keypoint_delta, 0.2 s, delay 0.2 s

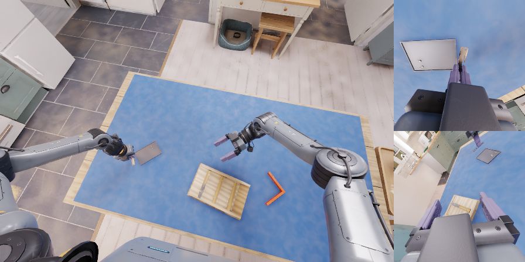R 116 731 175, -83 38 -41, -21 47 86, 94. L -386 867 181, 0 100 1, -95 0 -33, 7. Base. Camera 933, 0 93 36, 100 0 0

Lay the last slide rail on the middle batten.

R500500500 L584498464508501503497501493 B500500500
